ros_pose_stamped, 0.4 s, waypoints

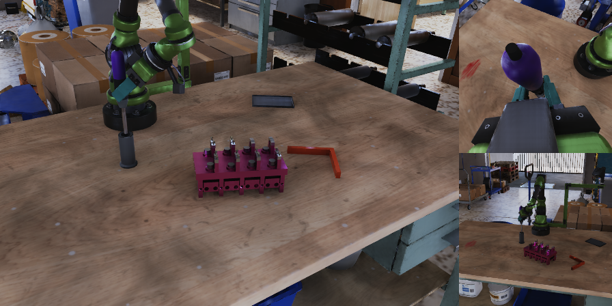R 260 -110 210, -51 -50 -70, -70 72 0, 33. Camera 1270 -463 631, -72 49 -49, 55 84 2
pose: {position: {x: 0.2603, y: -0.1097, z: 0.2102}, orientation: {x: 0.348, y: -0.853, z: 0.145, w: 0.360}}
gripper: {position: 0.0329}

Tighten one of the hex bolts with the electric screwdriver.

pose: {position: {x: 0.2711, y: -0.1057, z: 0.2393}, orientation: {x: 0.390, y: -0.840, z: 0.153, w: 0.345}}
gripper: {position: 0.0000}
